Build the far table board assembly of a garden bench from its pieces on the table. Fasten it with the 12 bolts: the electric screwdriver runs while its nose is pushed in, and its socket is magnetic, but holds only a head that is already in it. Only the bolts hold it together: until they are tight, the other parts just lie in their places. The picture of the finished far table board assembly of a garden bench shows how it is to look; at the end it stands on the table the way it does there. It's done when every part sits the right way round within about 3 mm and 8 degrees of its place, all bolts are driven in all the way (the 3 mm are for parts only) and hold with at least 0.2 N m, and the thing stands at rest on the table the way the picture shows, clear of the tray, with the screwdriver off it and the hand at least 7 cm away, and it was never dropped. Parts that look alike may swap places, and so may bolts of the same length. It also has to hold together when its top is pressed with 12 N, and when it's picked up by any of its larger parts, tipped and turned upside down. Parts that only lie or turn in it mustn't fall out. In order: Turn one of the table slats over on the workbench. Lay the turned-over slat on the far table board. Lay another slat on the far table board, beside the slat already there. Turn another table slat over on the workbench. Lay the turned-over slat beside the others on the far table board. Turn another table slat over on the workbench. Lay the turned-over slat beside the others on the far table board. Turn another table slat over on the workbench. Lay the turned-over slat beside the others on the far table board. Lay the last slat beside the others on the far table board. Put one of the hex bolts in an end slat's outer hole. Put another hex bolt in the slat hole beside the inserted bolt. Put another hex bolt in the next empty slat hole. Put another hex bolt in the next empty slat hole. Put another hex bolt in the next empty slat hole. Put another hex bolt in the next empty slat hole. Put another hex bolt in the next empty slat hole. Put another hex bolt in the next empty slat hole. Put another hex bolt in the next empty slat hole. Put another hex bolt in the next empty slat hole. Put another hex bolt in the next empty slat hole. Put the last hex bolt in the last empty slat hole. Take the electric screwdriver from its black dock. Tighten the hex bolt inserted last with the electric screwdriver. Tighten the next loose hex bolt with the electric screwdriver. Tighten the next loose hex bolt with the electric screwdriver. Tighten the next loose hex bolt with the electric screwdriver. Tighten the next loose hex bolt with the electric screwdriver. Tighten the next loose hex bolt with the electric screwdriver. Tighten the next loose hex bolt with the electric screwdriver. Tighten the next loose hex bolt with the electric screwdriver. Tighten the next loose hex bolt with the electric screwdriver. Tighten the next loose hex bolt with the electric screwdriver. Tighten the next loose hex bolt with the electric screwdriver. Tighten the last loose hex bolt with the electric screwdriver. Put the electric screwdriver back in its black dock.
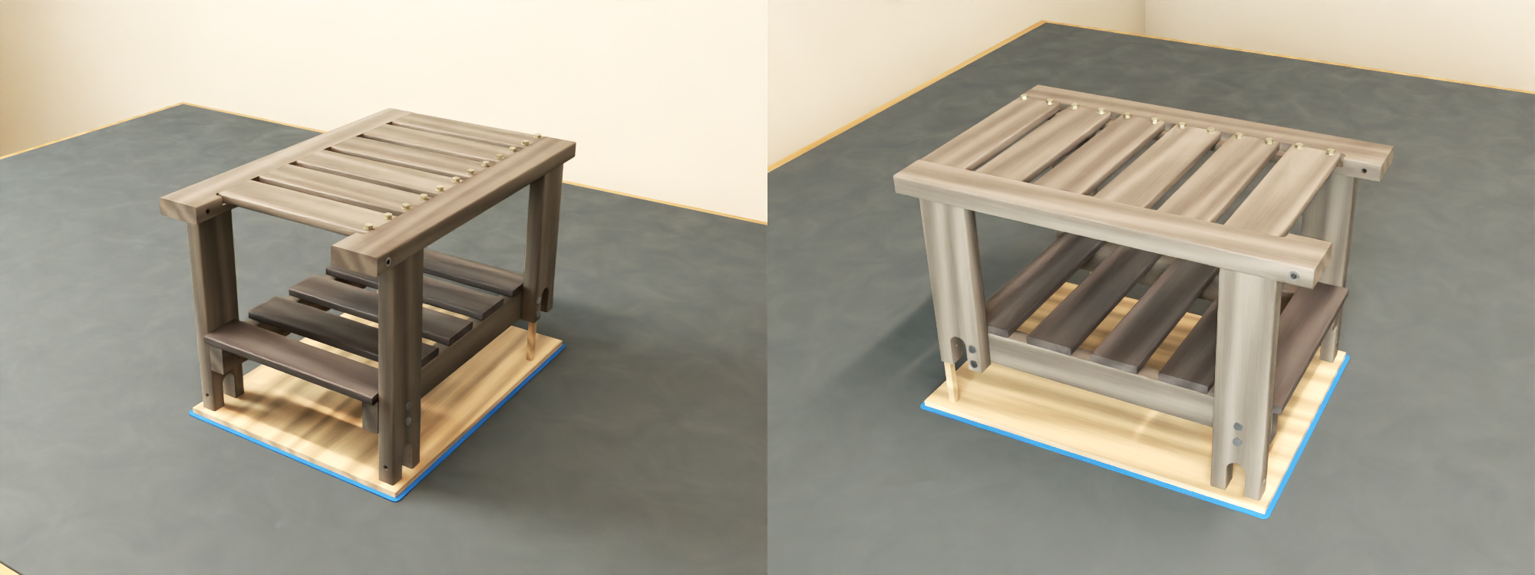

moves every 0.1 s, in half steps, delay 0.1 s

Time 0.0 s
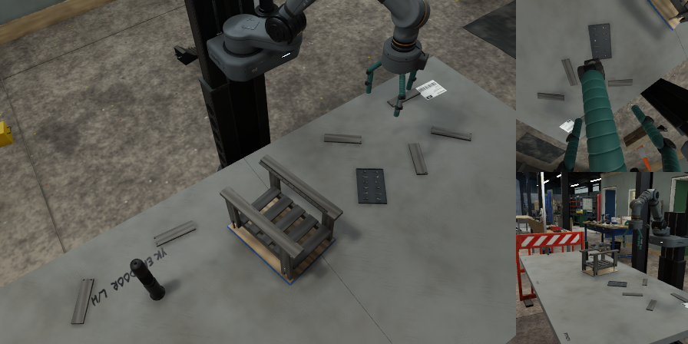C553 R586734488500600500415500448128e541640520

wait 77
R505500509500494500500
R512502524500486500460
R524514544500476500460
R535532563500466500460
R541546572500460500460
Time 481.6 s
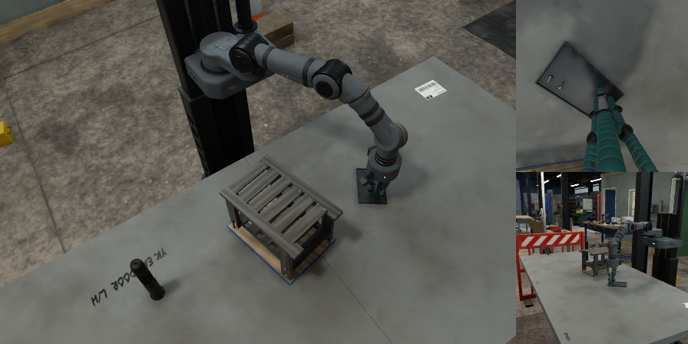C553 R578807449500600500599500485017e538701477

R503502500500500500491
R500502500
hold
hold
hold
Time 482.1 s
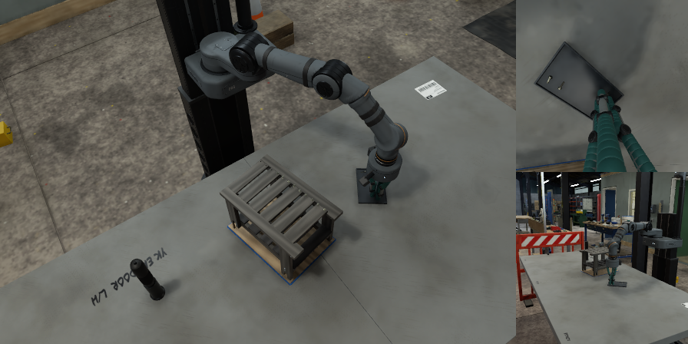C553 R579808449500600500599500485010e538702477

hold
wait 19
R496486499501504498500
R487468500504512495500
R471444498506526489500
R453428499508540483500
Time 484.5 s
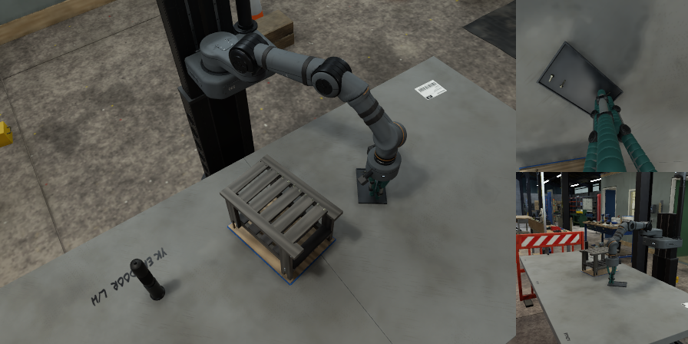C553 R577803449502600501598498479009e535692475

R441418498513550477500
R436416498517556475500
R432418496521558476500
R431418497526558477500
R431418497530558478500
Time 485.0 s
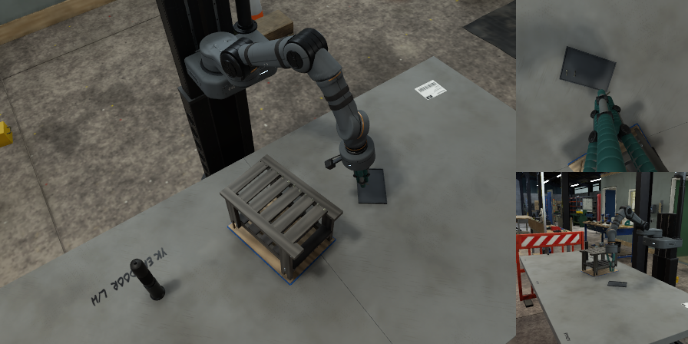C553 R561781448526596507574485434009e510664470

R430420499532556479500
R430426499537556478500
R430430499542556479500
R427436497544556479500
R427444497547554478500
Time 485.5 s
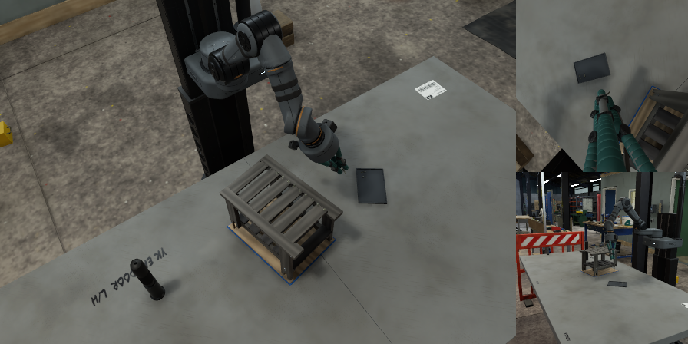C553 R541761447550585514527500404009e483651468

R427454497550552478500
R427464497553548480500
R427474497556546483500
R425482495559544482500
R425488495559540482500
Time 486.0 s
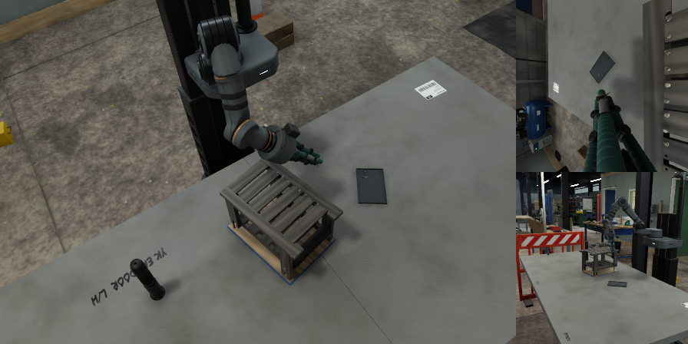C553 R521751446572566521486544411009e460653460

R424492497562538482500
R424494497565534485500
R424494497567530486500
R425496495565526487500
R428498495565524487500
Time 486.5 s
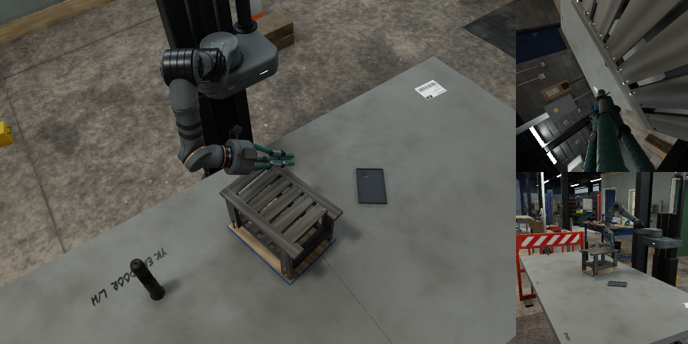C553 R501749445588540526472587459009e436667448

R444508497551516489500
R466520499530510493500
R487522500514504498500
R499514502
R500508500
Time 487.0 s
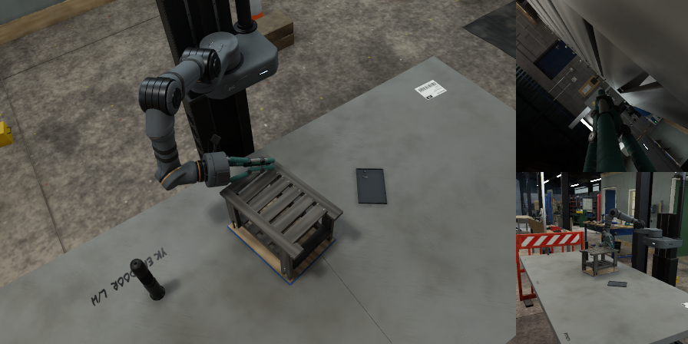C553 R490752445593525527476597493009e426678444

R500506500
hold
R501502498
hold
hold
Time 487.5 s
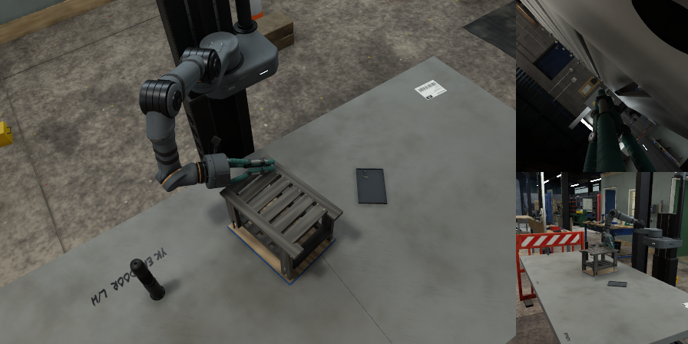C553 R490753445593526527475597492009e426679444

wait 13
R500502500
R500504500
R500506500
hold
R500504500
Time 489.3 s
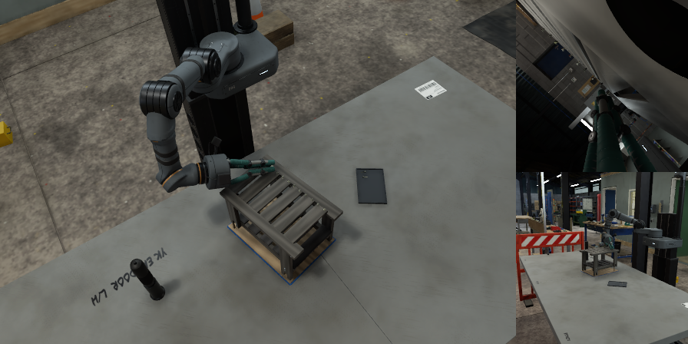C553 R490754445593526527475597492009e426680443

R500506500
R500506500
R500500500
hold
hold
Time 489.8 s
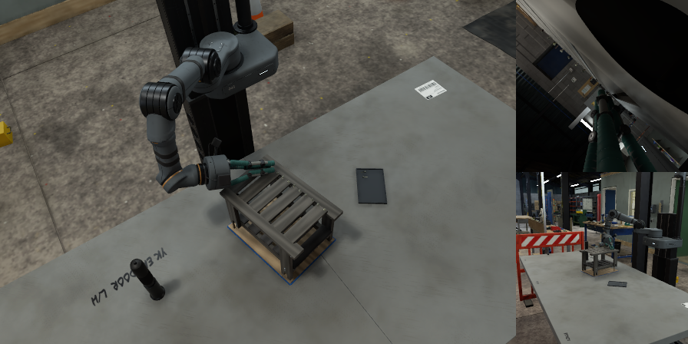C553 R490755444593526527475597492009e426680443

hold
hold
hold
hold
hold
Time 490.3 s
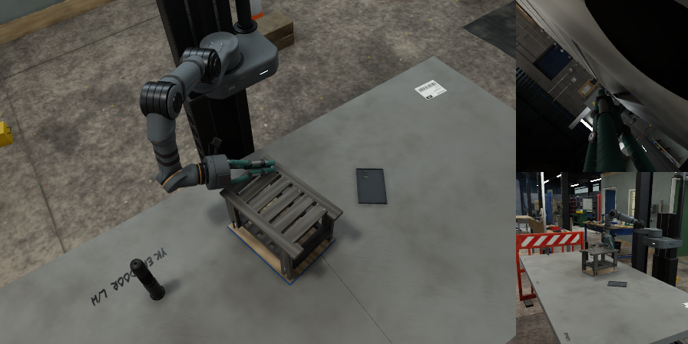C553 R490755445593526527475597492009e426680443

hold
hold
hold
hold
hold
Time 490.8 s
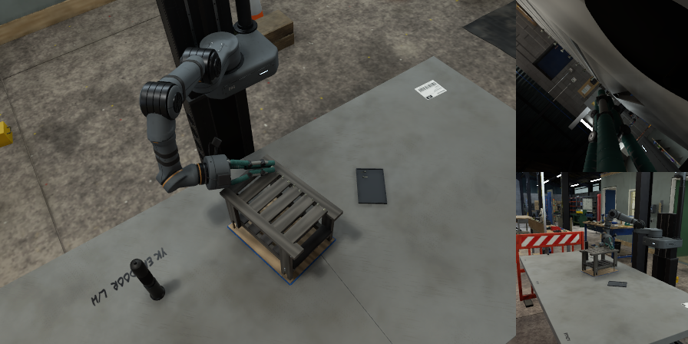C553 R490755445593526527475597492009e426680443

hold
hold
hold
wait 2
R500498500
R500496500
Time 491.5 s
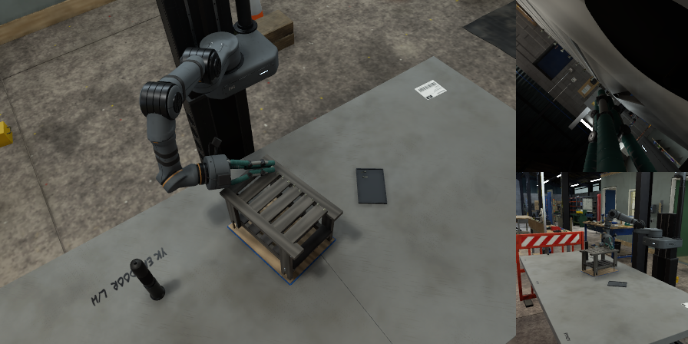C553 R490755445593526527475597492009e426680443

R500500500
R500504500
R500506500
R498506499
R500500500
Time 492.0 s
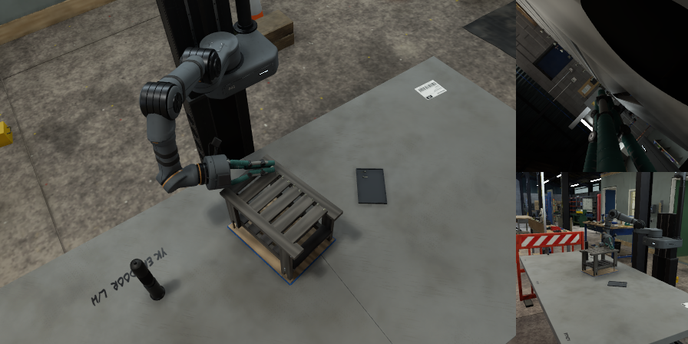C553 R490755445593526527476597492009e426680443

hold
hold
hold
hold
hold
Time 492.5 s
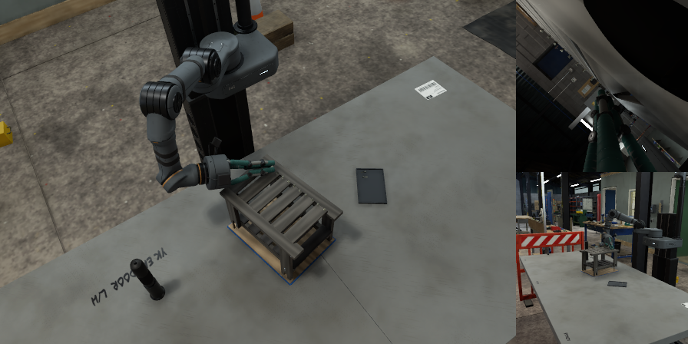C553 R490755445593526527475597492009e426680443

hold
hold
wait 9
R497498500
hold
R498500499
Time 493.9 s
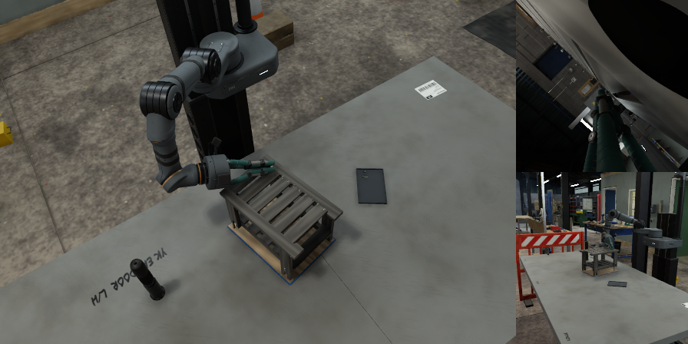C553 R490755445593526527475597492009e426680443

R500504500
R500506500
R500500500
hold
hold
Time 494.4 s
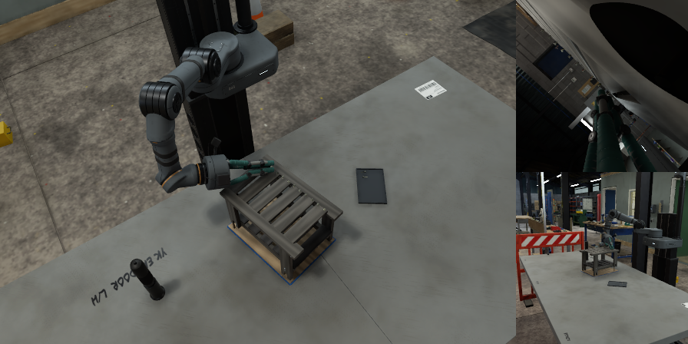C553 R490755445593526527476597492009e426680443

hold
hold
hold
hold
hold
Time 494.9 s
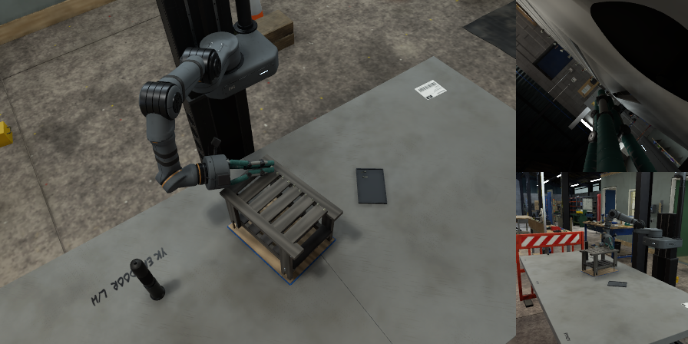C553 R490755445593526527475597492009e426680443

hold
hold
hold
hold
hold
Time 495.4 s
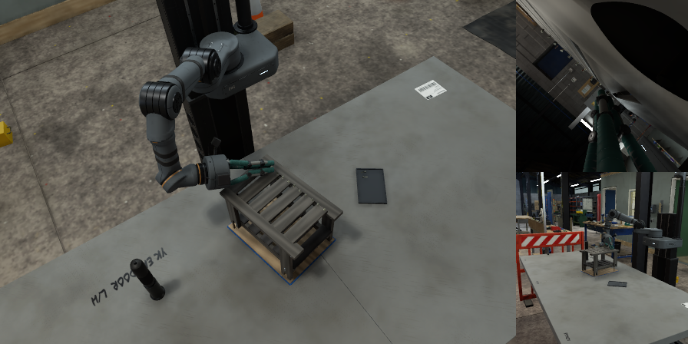C553 R490755445593526527475597492009e426680443

hold
hold
hold
hold
hold
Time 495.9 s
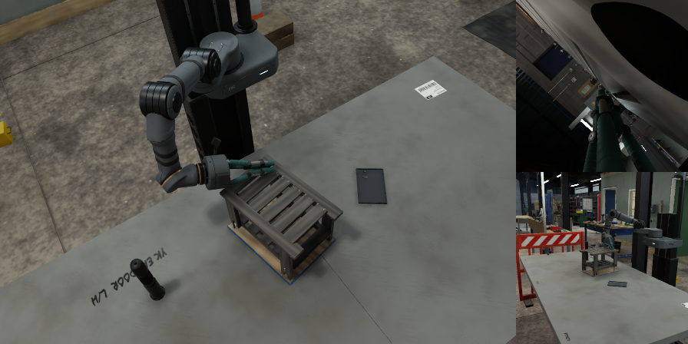C553 R490755445593526527475597492009e426680443

R501500498
R504498498
hold
R503500500
R500504500
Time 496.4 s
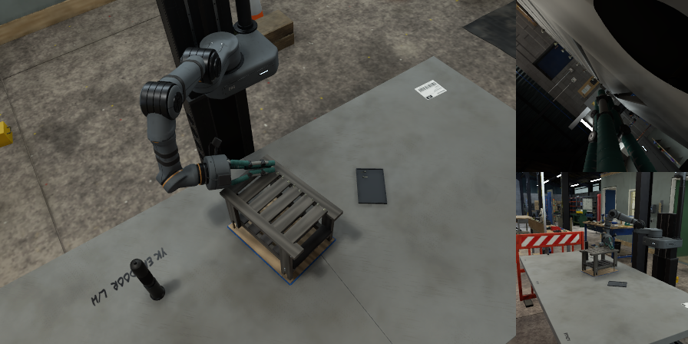C553 R490755444593526527475597492009e426680443

hold
R500506500
R500500500
hold
hold
